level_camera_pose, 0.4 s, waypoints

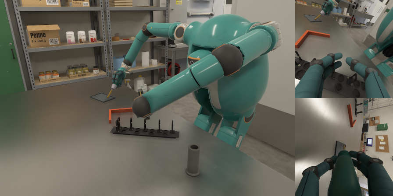R -221 427 1385, -29 42 -86, -14 -91 -40, 26, tips 0 -23 145, 12 20 146, -12 21 146. L -4 396 868, 8 47 88, 97 -23 4, 8, tips 0 13 146, 12 -12 147, -12 -12 146. Base. Camera 1259, -1 36 93, 100 2 0
R445607596471542414486409460026t500500500i500500500m500500500 L499599467508547588597477504008t500500500i500500500m500500500 B500500500

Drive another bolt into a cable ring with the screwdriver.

R444609594471542414486409461011t500527488i500480492m500477490
